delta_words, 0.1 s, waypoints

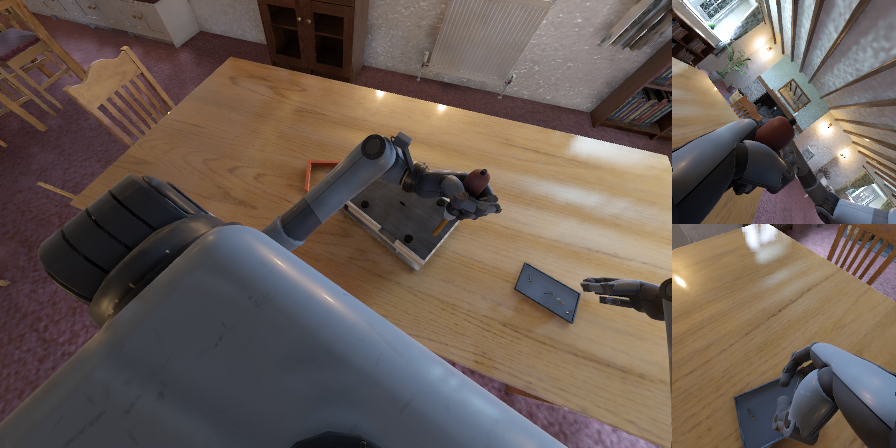R 609 570 131, -53 78 33, 84 52 14, 3, tips 17 32 108, 25 60 109, 6 44 75, -13 41 67. L 250 335 180, 26 -5 -96, -96 3 -26, 0, tips 38 -57 105, 24 -36 71, 6 -35 71, -12 -31 65. Base. Head 35 62. Camera 650, 0 88 47, 100 0 0

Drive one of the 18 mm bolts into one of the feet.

R left 1 down 17 near 15 tipnear 3 ccw 3 tipright 14 close 1t500500500i500500500m500500500r500500500 L right 39 up 1 near 27 cw 5 tipleft 1t500496499i501490486m500493485r499490488 B500500500 E500500
